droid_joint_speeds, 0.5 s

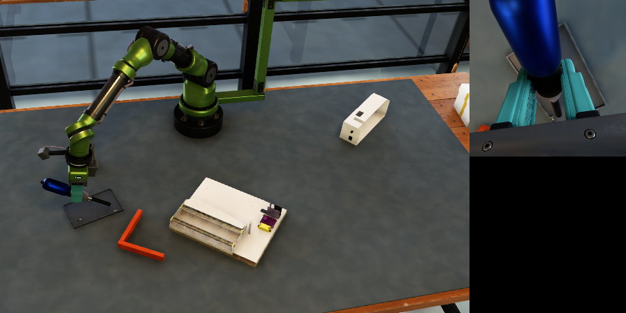R joints 46 43 -1 77 -24 63 -149, 347 -409 81, 0 -16 -99, -100 2 0, 29. Camera 1477 -307 1243, -70 21 -68, 23 97 7

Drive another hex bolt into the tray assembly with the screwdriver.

[0.21, 0.36, 0.10, -0.53, 0.05, 0.60, -0.42, 0.79]
